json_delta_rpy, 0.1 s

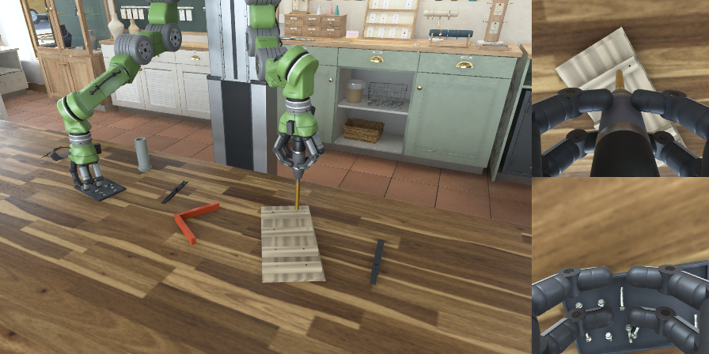R 581 -172 27, 8 -3 -100, -33 -94 0, 10, tips 18 -13 131, 18 13 130, -18 13 130, -18 -13 131. L 439 467 165, -3 2 -100, 9 100 1, 11, tips 19 14 130, 18 -13 130, -18 -12 131, -18 12 131. Base. Camera 1277 779 589, -80 -39 -46, -43 90 -1

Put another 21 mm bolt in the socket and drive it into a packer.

{"right": {"grip": 0.07}, "left": {"position": {"x": -0.2, "y": 0.3, "z": -1.0}, "grip": 0.00}}
